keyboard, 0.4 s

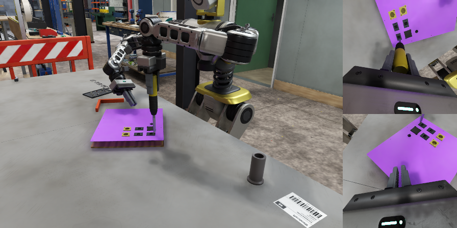R -173 415 1106, 54 65 -54, -56 -21 -80, 9. L -63 277 875, 0 100 0, 46 -1 89, 30. Base. Camera 485, 0 39 92, 100 0 0

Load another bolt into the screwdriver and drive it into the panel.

R> a61 f4 w74 i3 q6 j15 z10 L> d1 f1 w2 x10
